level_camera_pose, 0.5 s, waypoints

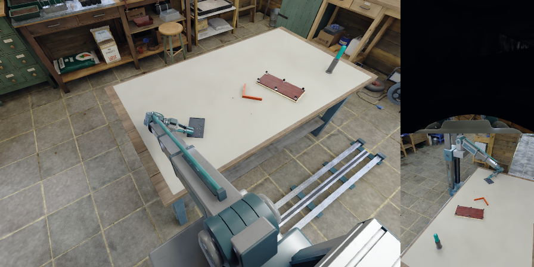R -56 875 690, 94 33 -8, 8 0 100, 6. Base. Camera 902, 0 79 61, 100 0 0
R486719422594533492508500600006 B500500500

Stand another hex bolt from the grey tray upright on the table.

R486716422594533492508500600005
